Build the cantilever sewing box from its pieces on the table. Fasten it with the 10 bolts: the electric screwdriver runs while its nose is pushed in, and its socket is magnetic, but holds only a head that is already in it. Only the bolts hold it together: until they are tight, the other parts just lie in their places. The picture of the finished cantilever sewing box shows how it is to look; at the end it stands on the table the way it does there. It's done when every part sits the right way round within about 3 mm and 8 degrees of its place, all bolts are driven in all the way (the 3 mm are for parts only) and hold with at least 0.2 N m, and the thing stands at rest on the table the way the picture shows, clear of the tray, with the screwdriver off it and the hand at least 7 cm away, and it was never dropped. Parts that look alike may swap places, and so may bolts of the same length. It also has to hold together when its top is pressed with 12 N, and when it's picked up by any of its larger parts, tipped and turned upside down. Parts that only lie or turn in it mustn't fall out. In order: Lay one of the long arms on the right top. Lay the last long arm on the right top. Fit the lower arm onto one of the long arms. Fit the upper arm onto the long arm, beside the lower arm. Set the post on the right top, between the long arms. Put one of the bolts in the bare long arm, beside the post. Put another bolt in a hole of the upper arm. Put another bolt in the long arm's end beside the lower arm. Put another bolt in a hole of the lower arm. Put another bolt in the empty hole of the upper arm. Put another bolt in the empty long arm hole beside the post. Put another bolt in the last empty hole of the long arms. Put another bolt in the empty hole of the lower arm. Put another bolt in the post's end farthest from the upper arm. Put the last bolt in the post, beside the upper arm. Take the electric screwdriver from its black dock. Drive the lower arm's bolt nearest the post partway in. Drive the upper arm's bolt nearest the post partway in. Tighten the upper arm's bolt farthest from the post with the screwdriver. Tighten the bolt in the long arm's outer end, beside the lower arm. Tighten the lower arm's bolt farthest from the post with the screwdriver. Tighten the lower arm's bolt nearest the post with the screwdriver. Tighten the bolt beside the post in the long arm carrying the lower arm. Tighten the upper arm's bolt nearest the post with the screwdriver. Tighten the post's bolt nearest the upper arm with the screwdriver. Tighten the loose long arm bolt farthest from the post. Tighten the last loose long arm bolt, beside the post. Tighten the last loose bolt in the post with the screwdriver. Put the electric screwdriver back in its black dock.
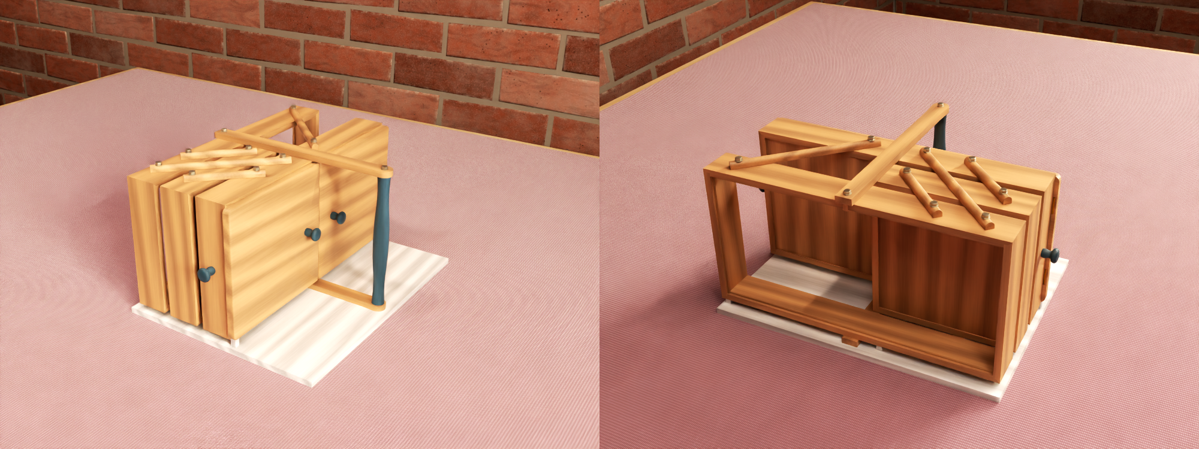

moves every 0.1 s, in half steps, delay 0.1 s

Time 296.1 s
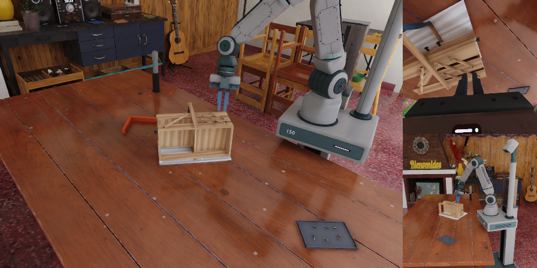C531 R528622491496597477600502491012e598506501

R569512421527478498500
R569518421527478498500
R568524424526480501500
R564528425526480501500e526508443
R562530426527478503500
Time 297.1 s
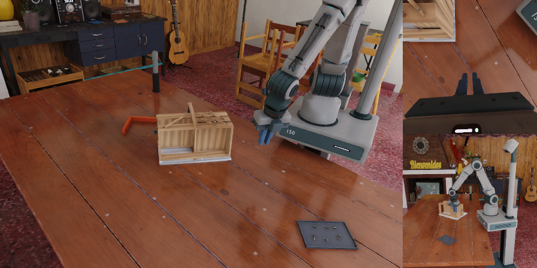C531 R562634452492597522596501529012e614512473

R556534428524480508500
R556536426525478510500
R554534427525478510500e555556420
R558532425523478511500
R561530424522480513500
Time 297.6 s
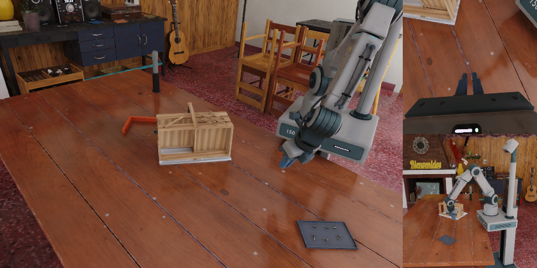C531 R576643434478589540589501546012e627525452

R561530422522480513500
R558530421522480513500
R554530422523480515500
R554532420521478516500
R556532422519478516500e561590452
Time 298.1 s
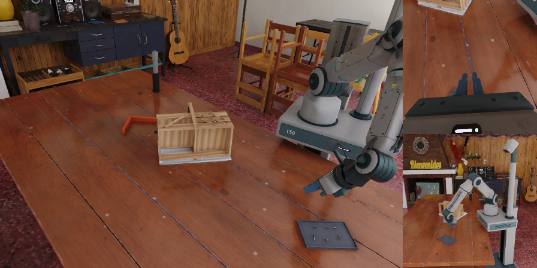C531 R592650414460576551579501561012e641543437

R559532423519480516500
R558532425518480519500
R552532427517480517500
R538530447511486513500
R522524468507492508500
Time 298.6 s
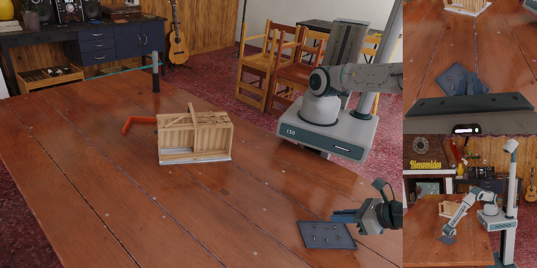C531 R606658395440560553567500574012e653567429

R508514488
hold
R500500500
hold
hold
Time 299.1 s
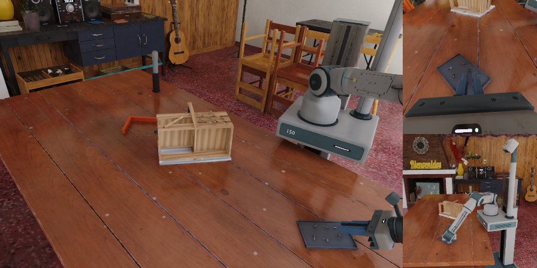C531 R608661392438558553565501576012e654571428

hold
hold
hold
hold
hold
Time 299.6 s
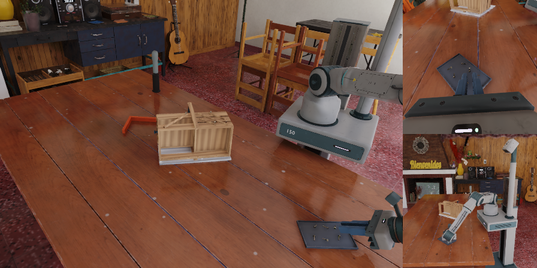C531 R608661392438558553565501576012e654571428

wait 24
R497502503500500500503
R489506506
R481512513500502500495
R473518521
R475520524500502500500
R481516518
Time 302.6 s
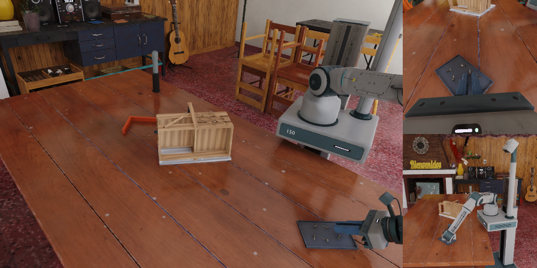C531 R604664395438558554566500575009e652570427

R487512511
R492508507
R493506505
R493504505
R494504502
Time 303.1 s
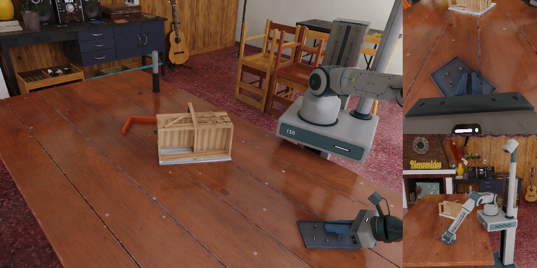C531 R601666398439558554566501575009e651571427

hold
R500502500500500500497
hold
hold
hold
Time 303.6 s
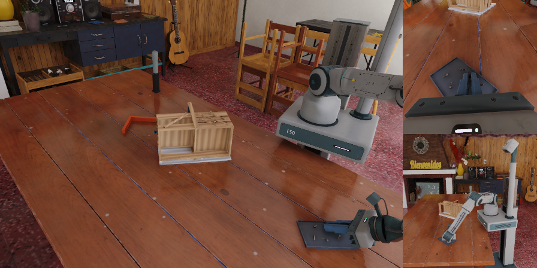C531 R600667398439557554566501575007e651571427

R500502500500500500497
hold
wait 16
R500498500
R500486500
R498468505497502497500
